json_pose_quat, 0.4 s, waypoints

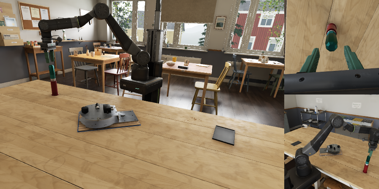R 570 -410 1013, -1 1 -100, 84 54 -1, 52. Base. Camera 1221 768 1227, -80 -50 -34, -55 83 5
{"arm": {"position": [0.570, -0.410, 1.013], "rotation": [0.006, -0.480, -0.877, 0.000], "gripper": 0.052}, "base": [0.000, 0.000, 0.000]}

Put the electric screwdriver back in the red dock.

{"done": true}
